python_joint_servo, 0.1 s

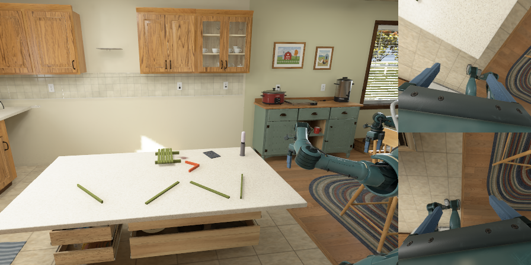R joints 109 62 -93 104 -77 102 -139, 432 -308 1010, 0 0 -100, 3 -100 0, 110. L joints 116 62 -101 104 -75 99 -136, 429 312 1010, 0 0 -100, 3 -100 0, 109. Torso joints 323. Base. Camera -537 1291 1568, 89 -36 -29, -38 -93 0
right.servo_j([1.909, 1.086, -1.615, 1.814, -1.351, 1.780, -2.428])
right.gripper.move(0.110)
left.servo_j([2.023, 1.083, -1.755, 1.816, -1.315, 1.731, -2.375])
left.gripper.move(0.109)
torso.move(0.323)
base.move(0.000, 0.000, 0.000)

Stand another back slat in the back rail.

right.servo_j([1.908, 1.087, -1.615, 1.813, -1.351, 1.781, -2.430])
left.servo_j([2.023, 1.082, -1.755, 1.816, -1.315, 1.730, -2.373])
base.move(-0.015, 0.024, -0.043)
